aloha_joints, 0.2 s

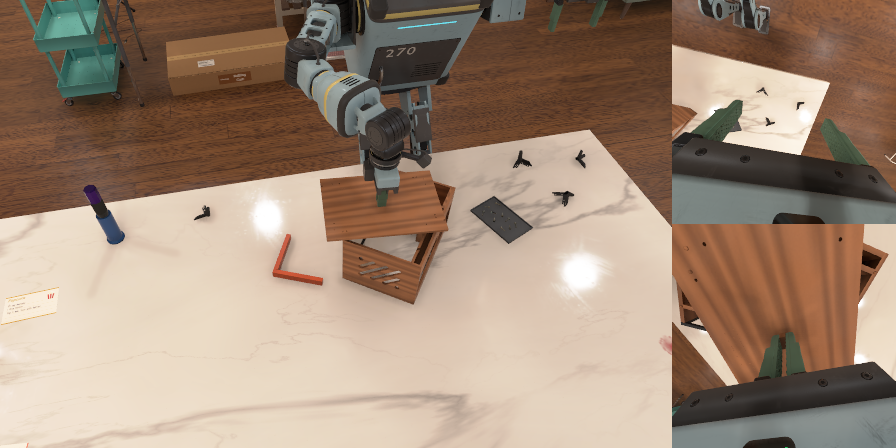R joints 127 27 -100 57 -80 91 -55, 653 -253 221, 0 0 -100, 100 -10 0, 7. L joints 41 121 18 126 134 -96 39, 297 360 400, 0 0 -100, 0 100 0, 110. Torso joints 403. Base. Camera 1422 -511 1082, -63 12 -76, 20 98 -1
[0.724, 2.106, 0.308, 2.193, 2.333, -1.681, 0.683, 1.00, 2.211, 0.472, -1.738, 0.997, -1.398, 1.581, -0.960, 0.07, 0.403, 0.000, 0.000, 0.000]

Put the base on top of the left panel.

[0.724, 2.105, 0.307, 2.194, 2.333, -1.681, 0.684, 1.00, 2.206, 0.464, -1.728, 1.008, -1.405, 1.581, -1.096, 0.00, 0.403, 0.000, 0.000, 0.000]
